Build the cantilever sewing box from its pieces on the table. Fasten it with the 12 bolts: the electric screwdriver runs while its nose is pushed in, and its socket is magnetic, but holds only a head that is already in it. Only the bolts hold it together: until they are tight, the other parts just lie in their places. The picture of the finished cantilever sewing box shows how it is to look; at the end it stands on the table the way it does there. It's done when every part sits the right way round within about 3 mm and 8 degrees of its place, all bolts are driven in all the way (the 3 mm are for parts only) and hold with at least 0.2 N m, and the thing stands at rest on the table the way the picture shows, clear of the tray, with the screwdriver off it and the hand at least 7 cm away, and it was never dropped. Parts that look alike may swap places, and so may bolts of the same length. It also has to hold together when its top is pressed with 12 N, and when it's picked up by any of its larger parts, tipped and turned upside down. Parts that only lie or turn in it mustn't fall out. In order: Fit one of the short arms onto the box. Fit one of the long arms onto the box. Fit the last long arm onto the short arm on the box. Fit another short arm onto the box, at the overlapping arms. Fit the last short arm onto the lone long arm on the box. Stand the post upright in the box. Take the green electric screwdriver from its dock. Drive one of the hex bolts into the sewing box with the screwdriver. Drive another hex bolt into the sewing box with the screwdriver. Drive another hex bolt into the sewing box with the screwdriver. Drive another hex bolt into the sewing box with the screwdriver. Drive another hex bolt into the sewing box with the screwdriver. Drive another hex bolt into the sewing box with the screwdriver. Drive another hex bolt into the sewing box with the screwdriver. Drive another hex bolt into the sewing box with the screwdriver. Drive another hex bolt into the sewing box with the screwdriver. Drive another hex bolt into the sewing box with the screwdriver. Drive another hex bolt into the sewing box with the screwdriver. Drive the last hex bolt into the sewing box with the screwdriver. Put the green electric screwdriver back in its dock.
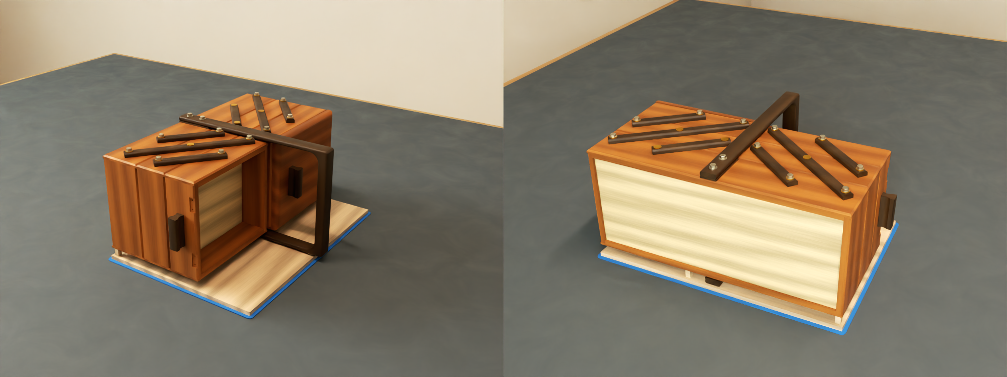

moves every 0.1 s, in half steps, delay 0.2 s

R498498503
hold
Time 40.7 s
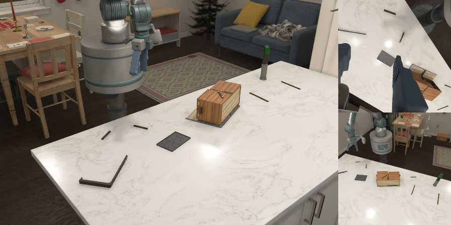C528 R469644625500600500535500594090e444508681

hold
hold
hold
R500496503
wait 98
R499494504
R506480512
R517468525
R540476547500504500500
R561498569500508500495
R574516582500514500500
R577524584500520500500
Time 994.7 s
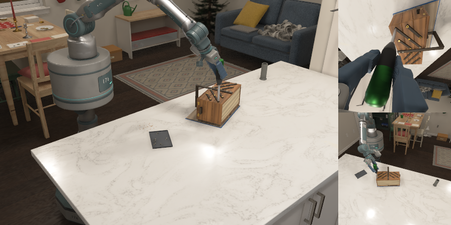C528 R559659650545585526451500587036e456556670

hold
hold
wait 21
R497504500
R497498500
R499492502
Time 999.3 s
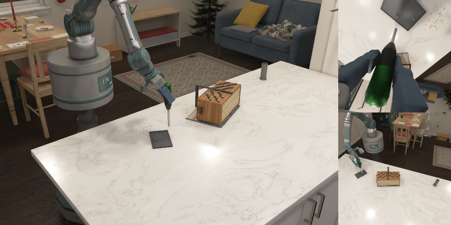C528 R494681619546585525451501587036e430548647

R494522501
R498504503
hold
hold
hold
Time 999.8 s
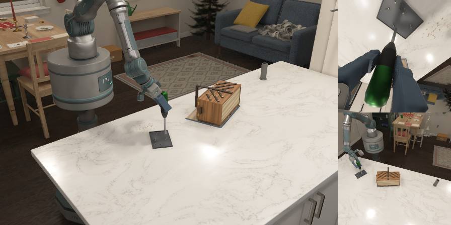C528 R492687619545586525451501587036e431552644

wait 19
R500500497
R503506492
R505512489
R507512490
R504512495
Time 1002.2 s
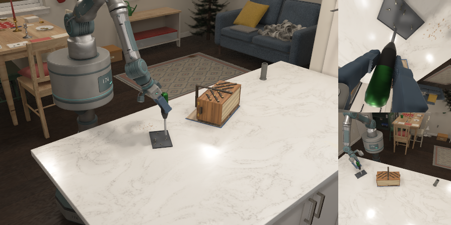C528 R493689617545586525451500587036e431554642

R500510500
R499504502
hold
hold
hold
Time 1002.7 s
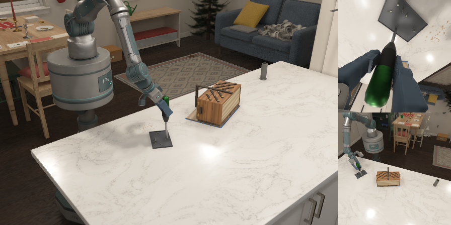C528 R494692616545586525451501587036e432557641

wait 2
R497498500
R499498494500498500500
R499498487500492500500
R501498486500482500500
R498498486498472499500
R496498485498462499500
R494498481498456499500
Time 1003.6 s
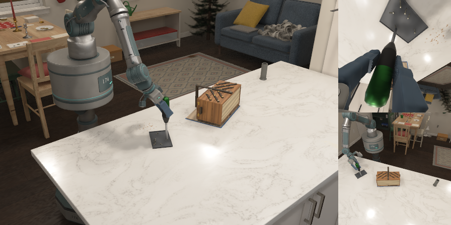C528 R494692613543585529444500583036e432560639

R494498478497452500500
R495498479497452500500
R495498479499454502500
R497498478500456500500
R495498479498462499500
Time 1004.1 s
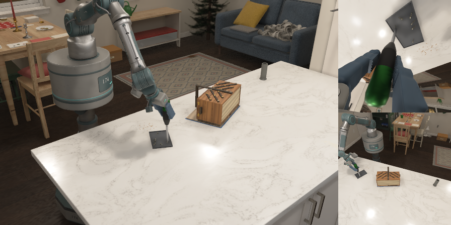C528 R493692608529586543416500555036e435571634

R497498483498468499500
hold
hold
R499498502498500499500
R499498502
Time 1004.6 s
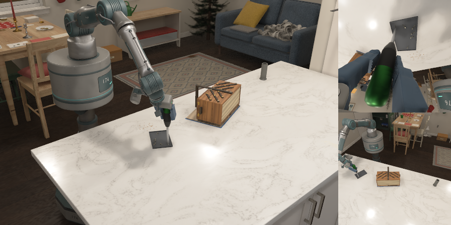C528 R492692603516585549405500531036e437578632

hold
hold
hold
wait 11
R500492507497498500500
R502480514493496502500
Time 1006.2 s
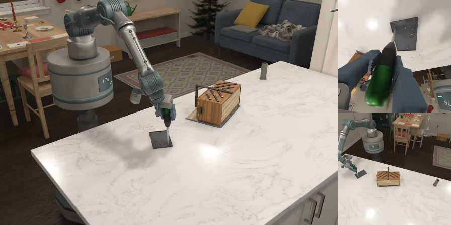C528 R492692603516585549405501531036e437578632

R504476525484494505500
R505482541472490507500
R503496557460484510500
R500506567452480512500
R496512569446480513500
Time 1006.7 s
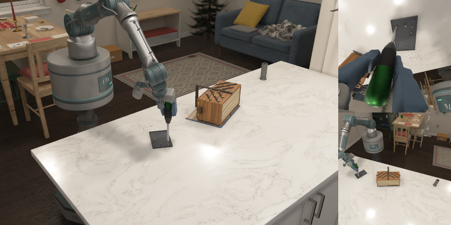C528 R493690610509594534403501524036e440565641

R492518568446480510500
R492520561450480508500
R492518551459484505500
R492516541468488504500
R492514531474490501500
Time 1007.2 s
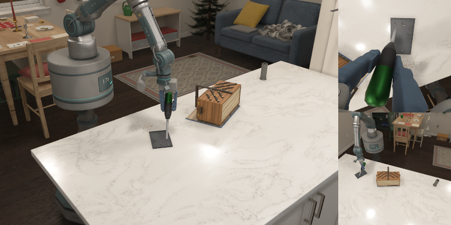C528 R492695626499600492400500508036e448552662

R491512526477490501500
R492510521480492500500
R493508520483494500500
R493508517483494500500
R490510517483494500500
